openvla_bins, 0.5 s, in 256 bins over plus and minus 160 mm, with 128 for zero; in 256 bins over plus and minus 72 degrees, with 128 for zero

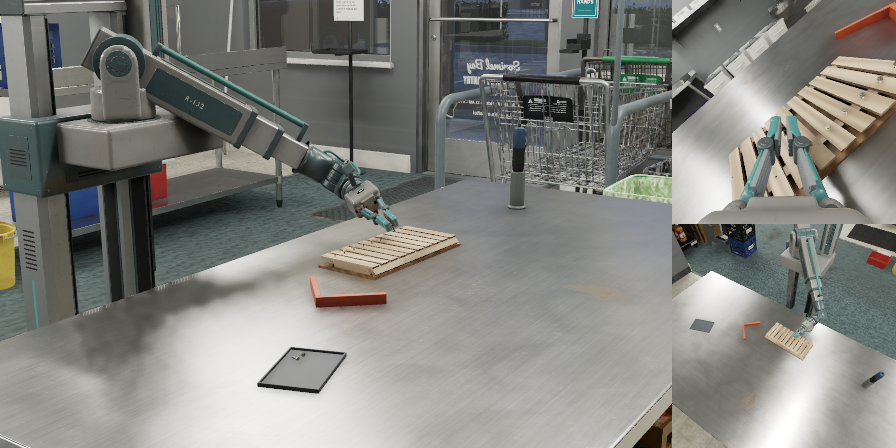R 117 -4 2072, 49 47 -73, -81 55 -19, 6. Base. Camera 578, -1 -97 -25

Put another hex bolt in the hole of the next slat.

137 126 160 106 115 149 15 128 128 128
